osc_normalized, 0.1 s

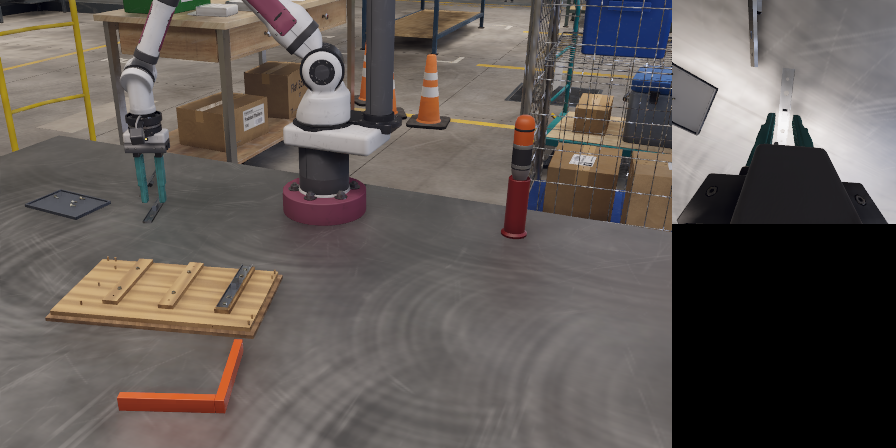R 146 -317 790, 0 0 -100, -41 91 0, 24. Camera 1176 582 1318, -82 -39 -41, -42 91 -1

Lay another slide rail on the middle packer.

[0.005, 0.004, -0.022, 0.000, 0.000, 0.000, 0.39]
